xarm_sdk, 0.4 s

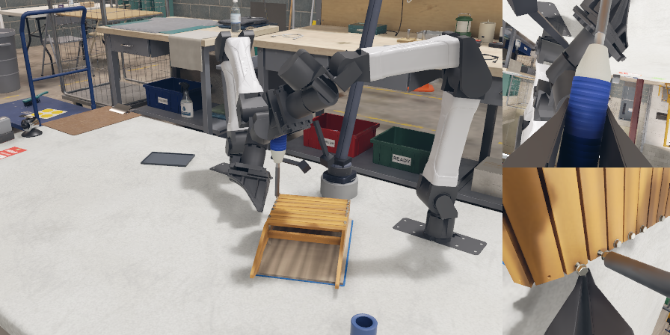R 260 -62 41, 60 21 -77, 66 42 63, 3. L 239 -27 226, -19 -86 -47, 97 -22 1, 37. Camera 1150 657 618, -71 -59 -38, -64 77 -2
right.set_servo_cartesian([260.1, -62.2, 41.0, 140.7, 6.4, 117.1])
right.set_gripper_position(28)
left.set_servo_cartesian([239.5, -26.9, 225.6, 178.6, 62.1, 75.8])
left.set_gripper_position(421)

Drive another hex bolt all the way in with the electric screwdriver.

right.set_servo_cartesian([260.2, -62.1, 41.0, 140.7, 6.4, 117.1])
left.set_servo_cartesian([238.8, -26.1, 229.1, 176.5, 62.3, 73.7])
left.set_gripper_position(308)
